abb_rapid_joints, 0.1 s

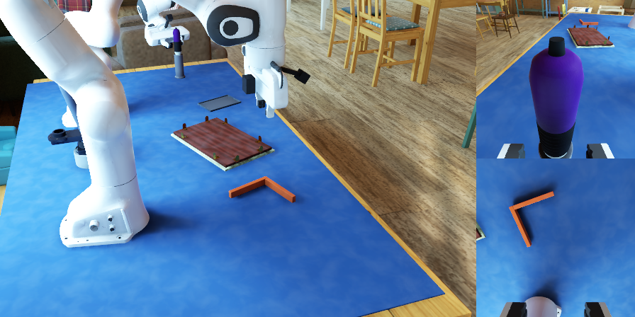R joints -1 -28 -10 152 -5 56 -6, 431 -430 299, 0 0 -100, 0 -100 0, 46. L joints -36 45 -32 98 56 114 -161, 415 717 149, 27 -91 -32, -96 -28 0, 50. Camera 60 -1442 758, 25 84 -49, 96 -29 -2
T_ROB_R: MoveAbsJ [-0.8,-28.3,-9.7,151.8,-5.2,56.3,-6.4], vmax, fine, tool0;
T_ROB_R: g_MoveTo 46.4;
T_ROB_L: MoveAbsJ [-36.2,44.6,-31.6,98.4,55.9,113.7,-161.1], vmax, fine, tool0;
T_ROB_L: g_MoveTo 49.7;

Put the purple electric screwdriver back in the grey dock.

T_ROB_L: MoveAbsJ [-38.7,45.9,-31.5,94.4,55.2,116.0,-160.4], vmax, fine, tool0;
